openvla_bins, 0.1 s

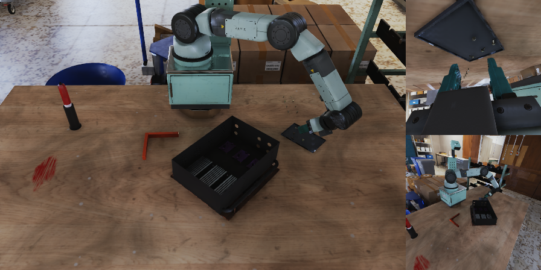R 403 -27 1264, -24 17 96, -93 24 -28, 47. Camera 897, 0 -74 -67

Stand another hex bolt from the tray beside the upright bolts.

127 131 129 136 134 137 102
